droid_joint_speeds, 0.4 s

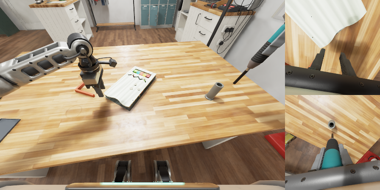R joints 118 64 -96 81 -81 111 -33, 440 -418 293, 0 0 -100, 78 -62 0, 34. L joints 71 46 -70 106 -101 99 -27, 433 195 97, 0 0 -100, -99 -11 0, 40. Torso joints 332. Base. Head 0 50. Camera 117 -1 441, 64 0 -77, 0 -100 0

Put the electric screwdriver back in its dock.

[-0.06, -0.22, 0.00, -0.14, 0.04, -0.06, -0.05, 1.00, -0.04, 0.20, 0.03, 0.14, 0.02, -0.02, 0.06, 0.63, 0.001, 0.000, 0.000, 0.005, 0.00, 0.00]
